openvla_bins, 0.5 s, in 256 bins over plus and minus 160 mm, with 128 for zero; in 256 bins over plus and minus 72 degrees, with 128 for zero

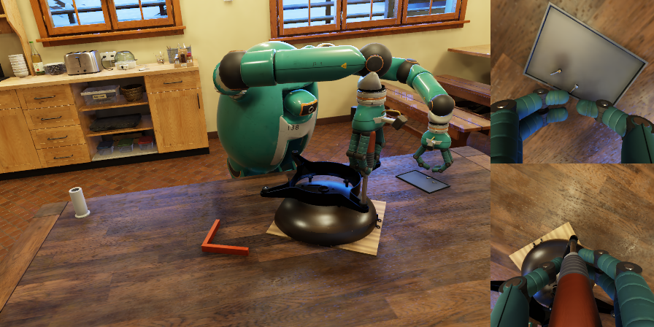R 284 3 820, 8 91 40, -77 31 -55, 18, tips 0 -18 145, 12 16 146, -12 18 146. L 655 23 1240, 8 91 41, -74 -23 63, 9, tips 0 14 130, 12 -12 131, -12 -12 130. Base. Camera 614, -8 -91 -41

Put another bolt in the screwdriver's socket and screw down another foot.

128 128 128 128 128 128 6 128 128 128 128 128 128 128 128 128 129 136 132 128 128 128 18 128 128 128 128 128 128 128 128 128 128 128 128
